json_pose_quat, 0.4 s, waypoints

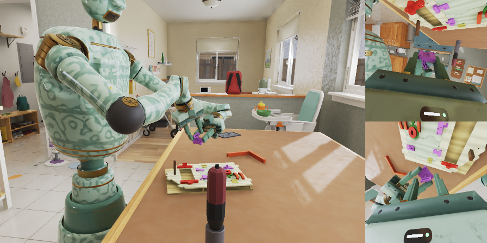R 451 -8 173, 27 36 -89, -75 -50 -43, 39. L 464 13 150, -43 -82 -39, 87 -49 6, 40. Base. Camera 537 -912 410, -15 97 -20, 99 15 0
{"right": {"position": [0.451, -0.008, 0.173], "rotation": [0.231, -0.864, 0.445, -0.040], "gripper": 0.039}, "left": {"position": [0.464, 0.013, 0.150], "rotation": [0.302, 0.728, 0.405, -0.463], "gripper": 0.040}, "base": [0.000, 0.000, 0.000]}

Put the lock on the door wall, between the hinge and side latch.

{"right": {"position": [0.451, -0.008, 0.172], "rotation": [0.231, -0.865, 0.444, -0.044], "gripper": 0.017}, "left": {"position": [0.464, 0.012, 0.150], "gripper": 0.030}}
